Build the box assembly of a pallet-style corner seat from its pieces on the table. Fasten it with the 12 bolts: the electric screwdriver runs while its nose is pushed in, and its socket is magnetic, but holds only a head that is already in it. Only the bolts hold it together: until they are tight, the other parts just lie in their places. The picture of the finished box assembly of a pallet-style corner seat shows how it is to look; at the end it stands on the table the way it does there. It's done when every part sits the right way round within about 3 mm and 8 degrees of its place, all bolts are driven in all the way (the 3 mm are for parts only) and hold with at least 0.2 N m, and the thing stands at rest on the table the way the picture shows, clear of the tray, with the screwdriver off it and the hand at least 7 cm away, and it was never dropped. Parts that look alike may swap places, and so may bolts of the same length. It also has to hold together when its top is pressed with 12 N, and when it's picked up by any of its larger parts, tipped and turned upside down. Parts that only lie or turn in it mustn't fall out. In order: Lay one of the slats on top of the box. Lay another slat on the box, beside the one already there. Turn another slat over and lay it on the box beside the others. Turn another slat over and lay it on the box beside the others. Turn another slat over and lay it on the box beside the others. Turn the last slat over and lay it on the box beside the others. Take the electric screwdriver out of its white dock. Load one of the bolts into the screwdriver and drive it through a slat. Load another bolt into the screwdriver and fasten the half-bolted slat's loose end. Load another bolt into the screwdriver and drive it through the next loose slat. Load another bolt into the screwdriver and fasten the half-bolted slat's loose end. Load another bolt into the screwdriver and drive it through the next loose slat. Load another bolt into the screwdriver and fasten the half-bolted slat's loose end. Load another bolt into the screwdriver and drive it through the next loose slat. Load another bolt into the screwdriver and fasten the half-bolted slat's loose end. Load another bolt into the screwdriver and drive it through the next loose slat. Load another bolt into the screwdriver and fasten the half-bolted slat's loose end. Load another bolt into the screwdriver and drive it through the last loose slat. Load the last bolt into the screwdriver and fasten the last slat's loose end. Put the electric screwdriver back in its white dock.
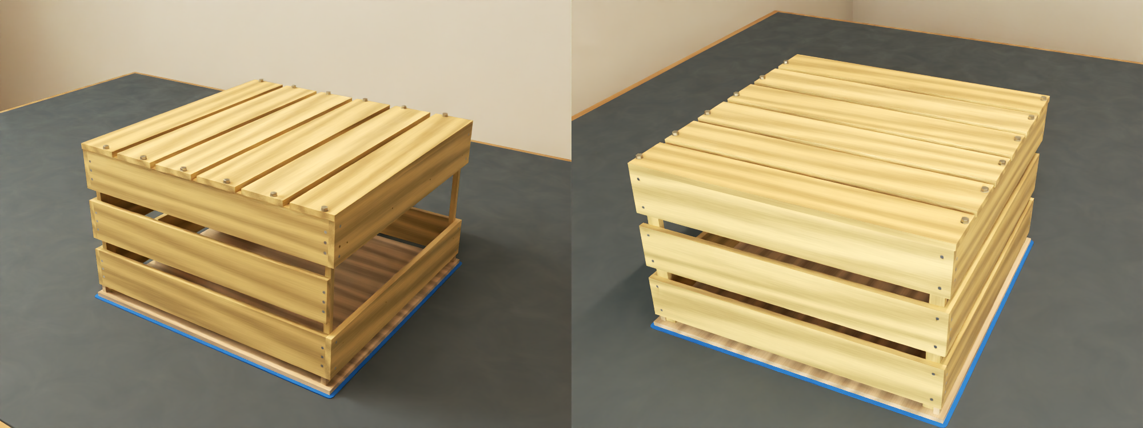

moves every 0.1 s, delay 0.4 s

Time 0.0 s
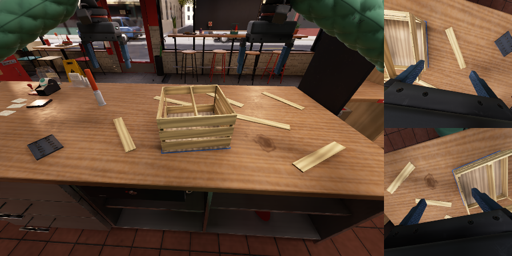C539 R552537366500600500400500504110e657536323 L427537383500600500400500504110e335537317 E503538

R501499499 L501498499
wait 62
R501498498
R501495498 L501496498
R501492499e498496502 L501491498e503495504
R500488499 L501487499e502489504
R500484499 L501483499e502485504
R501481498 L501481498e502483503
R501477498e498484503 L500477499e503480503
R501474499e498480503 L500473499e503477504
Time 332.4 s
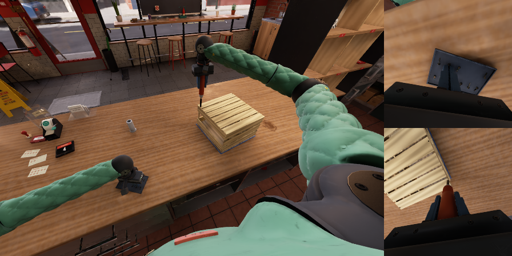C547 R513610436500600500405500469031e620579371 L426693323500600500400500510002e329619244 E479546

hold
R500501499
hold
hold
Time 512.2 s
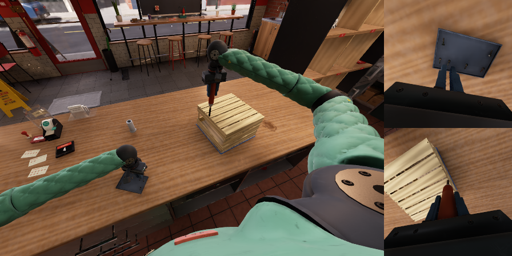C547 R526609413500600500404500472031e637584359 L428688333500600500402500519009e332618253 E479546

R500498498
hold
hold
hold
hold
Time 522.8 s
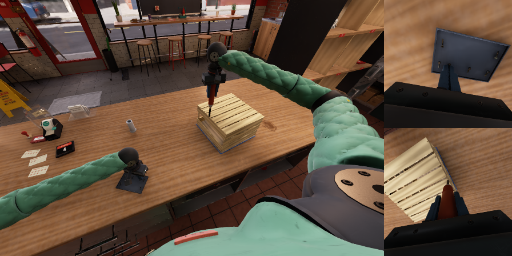C547 R526610413500600500404500472031e637585359 L428693333500600500402500521002e332620253 E479546

hold
hold
hold
R500501499
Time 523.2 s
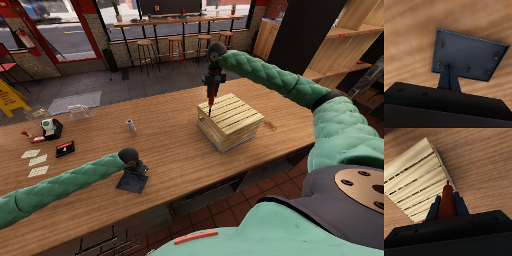C547 R526611413500600500404500472031e637585359 L428693333500600500402500521002e332620253 E479546

hold
hold
hold
hold
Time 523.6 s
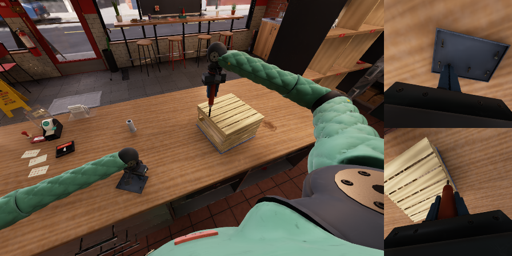C547 R526611413500600500404500471031e637585359 L428693333500600500402500521002e332620253 E479546

R499502498
hold
hold
hold
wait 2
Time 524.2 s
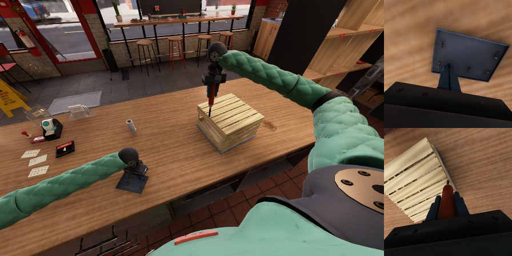C547 R526611413500600500404500472031e637585359 L428693333500600500402500521002e332620253 E479546

R499500499
R499499499
R499498499
R500498498
R500498498
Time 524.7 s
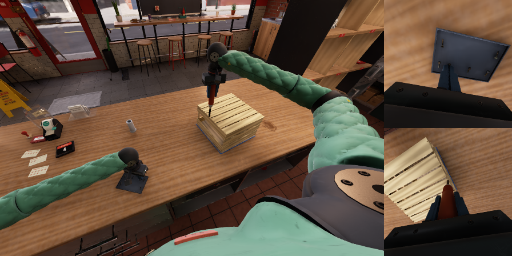C547 R526611413500600500404500472031e637585359 L428693333500600500402500521002e332620253 E479546

hold
hold
hold
hold
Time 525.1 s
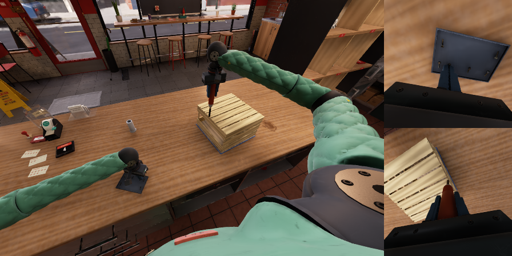C547 R526610413500600500404500472031e637585359 L428693333500600500402500521002e332620253 E479546

hold
hold
hold
hold
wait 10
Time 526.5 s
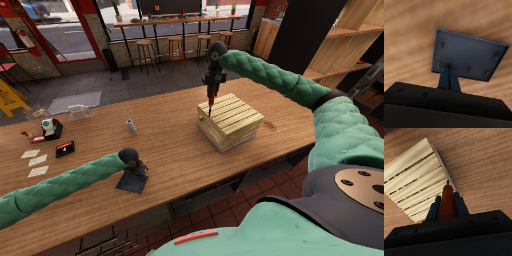C547 R526610413500600500404500472031e637585359 L428693333500600500402500521002e332620253 E479546

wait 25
R499498499 L500498499
R499496499 L501494500
R500494498 L504488504500498499500
R500491498 L510481510500495498500
R500488498 L517476516500491497500
R499487498e495495506 L523473523499485495500e514505526
R500489498e498491505 L527473529498480493500
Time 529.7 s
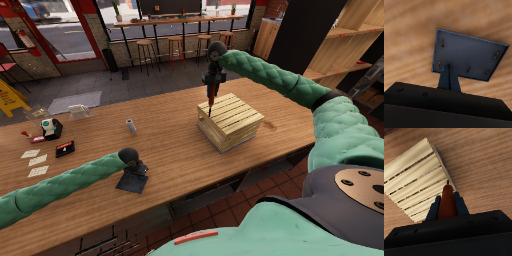C547 R526610413500600500404500472031e637585359 L429692333500600500402500521002e332620253 E479546

R501492497500501501500e501491502 L531473532497476491500
R502494495500501503500 L534475534497474490500
R504495492500502506500 L535477533496474491500
R505496490500504509500e515498488 L535478533495474491500
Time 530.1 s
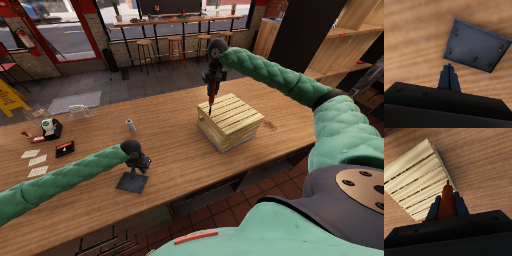C547 R526607413500600500404500472031e637583359 L435683340505600500400505508002e336621260 E479546

R506497489500505512500 L535477534494473490500
R506499488500506515500e522505478 L533479533493474491500e531511528
R505499488500508518500 L534478534492474491500
R504501488499508520500 L535478535491474491500
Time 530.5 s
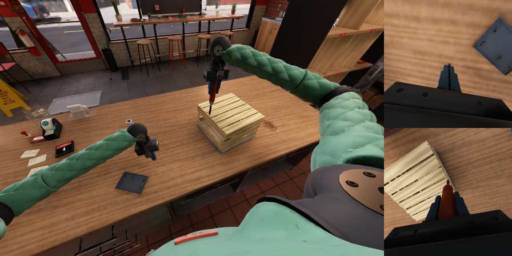C547 R527605411496600500404496474031e641579357 L449672354518598498406517471002e346626271 E479546

R504503489498508521500 L535479534490475491500
R503504490498508521500 L534480533490476491500
R503504490498508520500 L534480532489476491500e537505526
R501505491497507518500 L533480532488476491500
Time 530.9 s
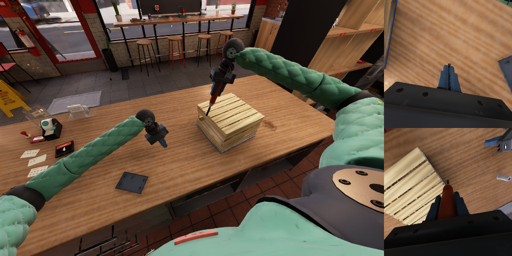C547 R530605407474597501405475483031e652578346 L464663370532595497427522435002e358631282 E479546

R501505492497506516500 L533480531488478492500
R500504493498505513500 L531483528489481493500
R500503494499503510500 L528484523491485494500
R498503494499502507500 L523487517493489496500
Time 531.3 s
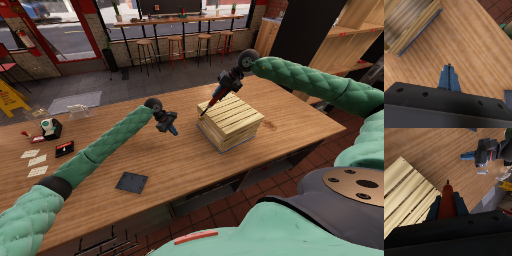C547 R530607403447585503415447495030e665573331 L478655385545589496459517410002e372635293 E479546

R498502496 L517490512496493497500
R498500497 L512492508
R498499498500500501500 L507495504500499499500
L503496501500499500500
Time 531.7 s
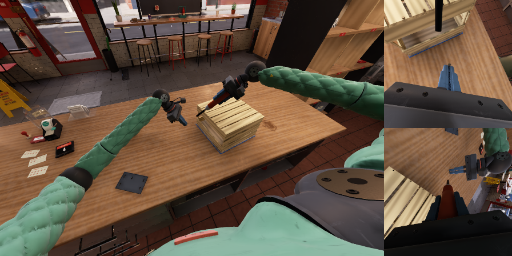C547 R530610400432573504427432503031e670569323 L491648397556583495487503401002e386636302 E479546

hold
hold
hold
L500499499
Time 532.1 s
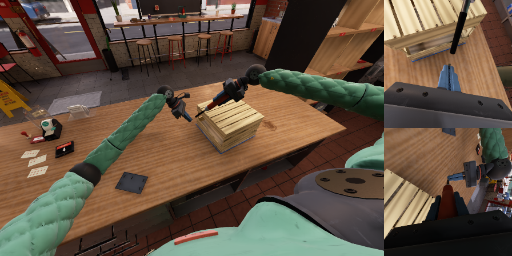C547 R530612400430571504429429504031e671568322 L497645402558581496493500400002e392635306 E479546

hold
hold
hold
hold
hold
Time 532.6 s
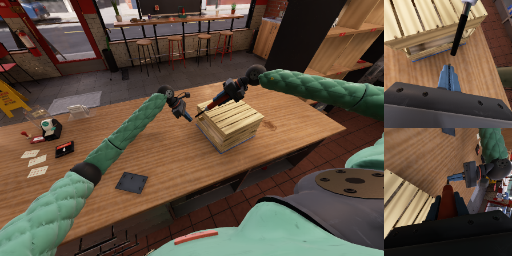C547 R530612400429571504429429504031e671568322 L498645402558581496494500400002e392635306 E479546

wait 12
L501496498
L504493498
L506491497
L506491497
L505492498
L504492498
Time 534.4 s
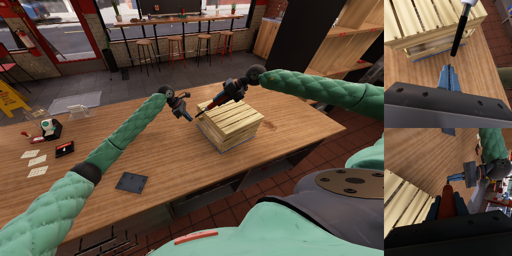C547 R530612400429571504429429504031e671568322 L498645402558581496494499400002e392635306 E479546

L503494498
L502495498
L502495499
L502494498
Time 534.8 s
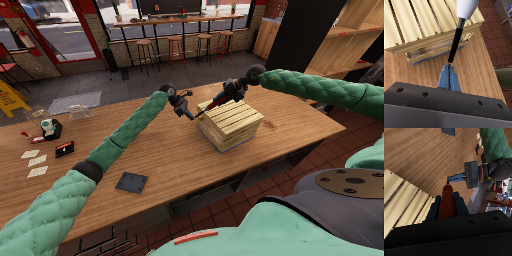C547 R530612400429571504429429504031e671568322 L501642402558581496494500400002e393634308 E479546

L504494498
L505493498
L504493498
hold
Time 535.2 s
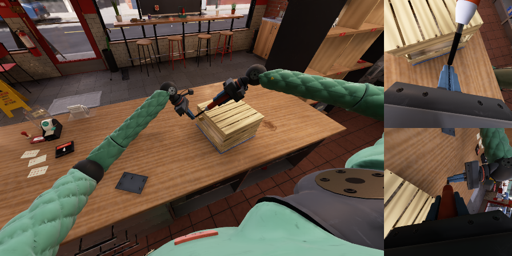C547 R530611400429571504430429504031e671568322 L502640402558582496494499400002e394633308 E479546

L502495497
L501495498
L501495499e503497505
hold
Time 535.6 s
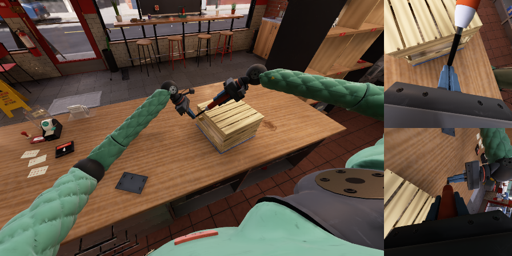C547 R530611400429570504430429504031e671568322 L503639401557582496494499400001e395633309 E479546

L502496499
L503496499
hold
L502497498
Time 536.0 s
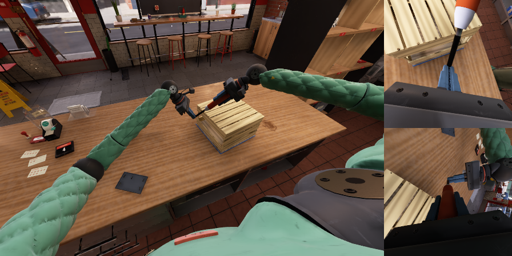C547 R530611400429570504430429504031e671567322 L503639401557582496494499400001e394632310 E479546

L500497498
L498498498
L497499498
L498499498
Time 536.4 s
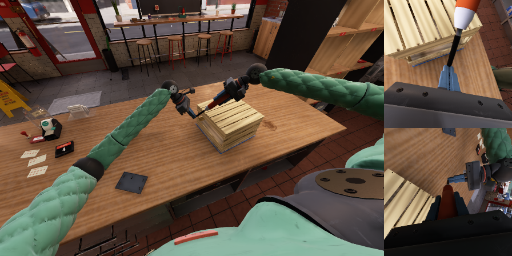C547 R531611400430571504429430504031e671568322 L503639401557582496494499400000e394632310 E479546

L499499499
hold
hold
hold
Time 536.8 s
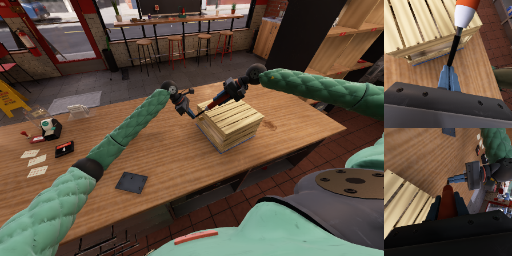C547 R530611399430571503429429504031e671568322 L502639401558582496494499400002e394632309 E479546

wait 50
L500499498500500500515
hold
hold
hold
hold
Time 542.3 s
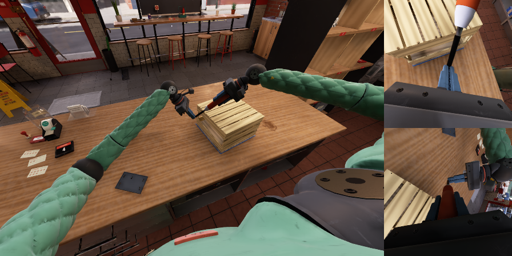C547 R530611400430571503429429504031e671568322 L502639402558581496494500400002e394632309 E479546

R501496498 L498499499
R502495498 L496500499
R505493499 L493503497
R510491502 L489505493
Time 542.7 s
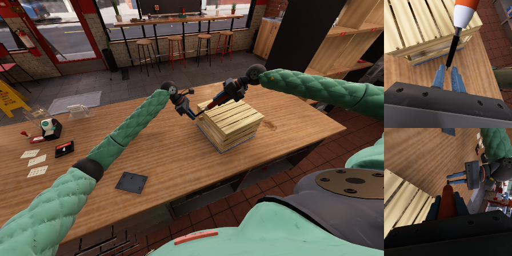C547 R530611400429571504430429504031e671568322 L503639401558581496494499400017e394632309 E479546

R517489507500500498500 L483508488502503501500
R524489512500500495500 L476511483505507502500
R531490518501499491500 L469515477508511504500
R536491523501499487500 L465516473510515506500
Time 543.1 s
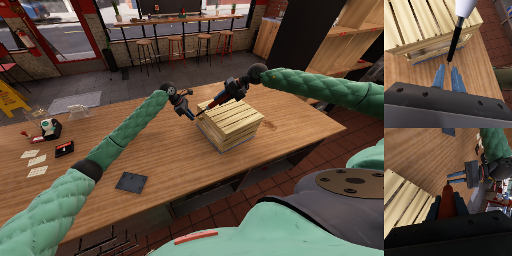C547 R532610400429571504430429504031e671567321 L501641401558581496494499400017e393633308 E479546

R541491527500499484500 L461517469511518507500e466495480
R541491528500498483500 L460517468511520508493
R542492529500498482500 L458518468512522509500
R541493529500498482500 L459519468511523509500
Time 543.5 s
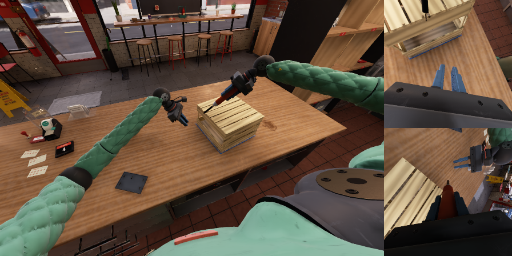C547 R543607407437577504423437503030e673564319 L490647393554584497482508402017e384635302 E479546

R542493530500498482500 L459518467510523508500
R543493529500498482500 L460518467509523508500
R542493528500498482500 L459518466509523509500
R541494528500498482500 L458518467508524509500
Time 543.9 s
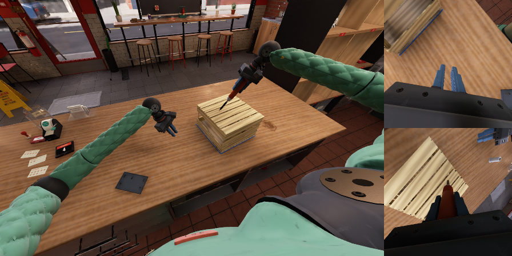C547 R562605420459591502409459501031e670566324 L473655380542591498452520415009e368634291 E479546

R535496525500499485500e483507522 L459518467507524509500e471485477
R531497521500499489500 L459519468506524509500
R525497516500499492500 L459520467505525509500
R517498511500499495500 L460520467504525509500
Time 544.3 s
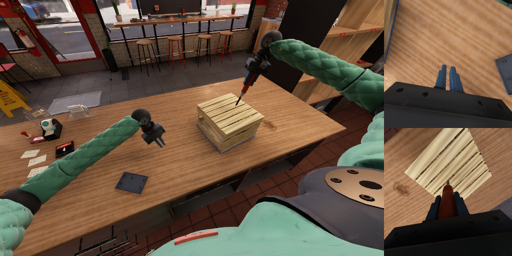C547 R580603433484599501401484497030e665570331 L456664366529596499424523440009e354630278 E479546

R510500507 L461519468504524509500
R505500504 L462520470503523508500
L464520472502521508500
L468519474501517507500e485488481
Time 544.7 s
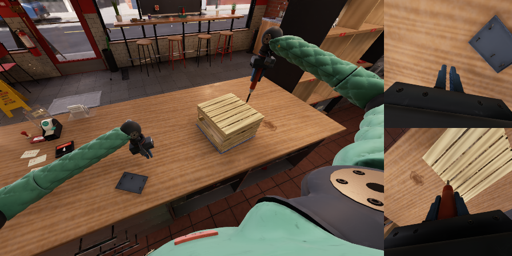C547 R592602442498600500400498496031e662571336 L439673352516599499405515473009e341624266 E479546

L475516480501512505500
L482512486501508503500
L489508490
L494505494
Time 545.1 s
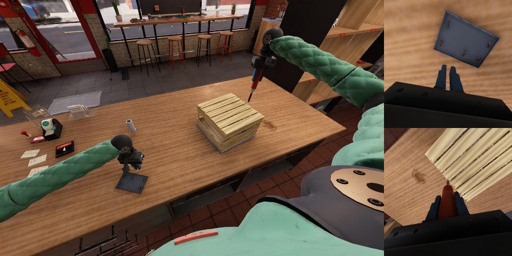C547 R594603444499600500400499496031e661571337 L424682340504600500400504506009e331619253 E479546

R500497499500500499500 L498502497500500500500
hold
R499497498
hold
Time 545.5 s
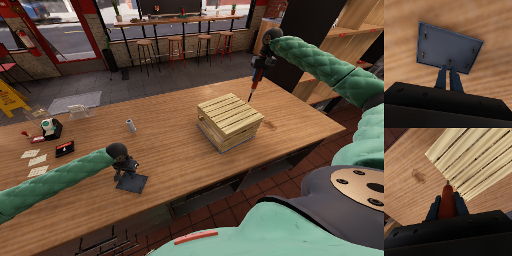C547 R595603444499600500400499496031e661571337 L417687335500600500401500516009e327616247 E479546

hold
hold
hold
hold
hold
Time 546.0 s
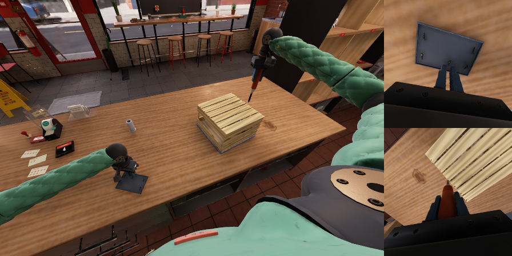C547 R595603444500600500400500496031e661571337 L417687334500600500401500516009e327616246 E479546

hold
hold
hold
hold
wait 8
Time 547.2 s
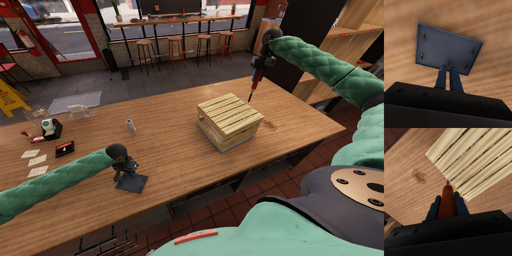C547 R595603444500600500400500496031e661571337 L417687334500600500401500516009e327616246 E479546

hold
hold
hold
hold
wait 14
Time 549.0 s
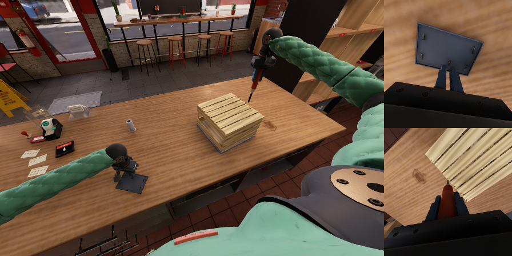C547 R595603444500600500400500496031e661571337 L417687334500600500401500516009e327616246 E479546

hold
R499498498
R499499497
R499500496
R500501495
R500501496
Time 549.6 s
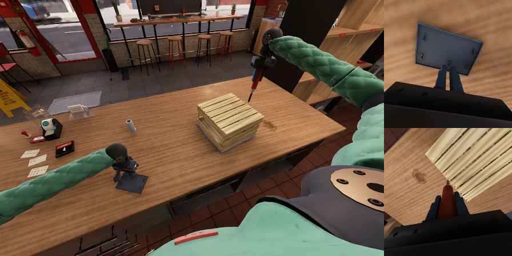C547 R595603444500600500400500496031e661571337 L417687334500600500401500516009e327616246 E479546

R499501497
R499501498
R499500499
R500499498
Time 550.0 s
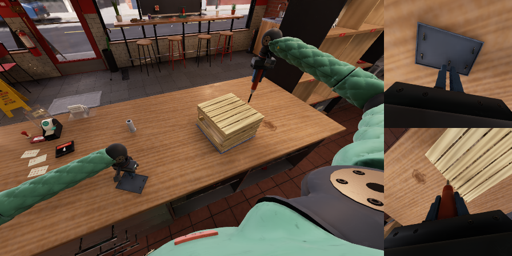C547 R594605443500600500400500496031e662571336 L417687334500600500401500516009e327616246 E479546

hold
hold
R500498498
R501498499
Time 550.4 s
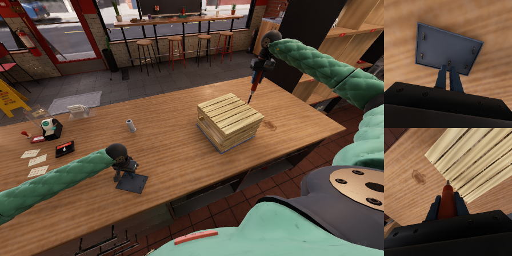C547 R594606443500600500400500496031e662571336 L417687334500600500401500516009e327616246 E479546

R500498500
hold
R498497499
R498497498 L499499499
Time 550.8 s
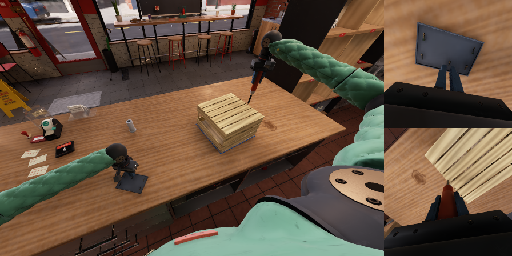C547 R594606443500600501400500496031e662571336 L417687335500600500401500516009e327616246 E479546

hold
R499497497
R500497497
R500498497
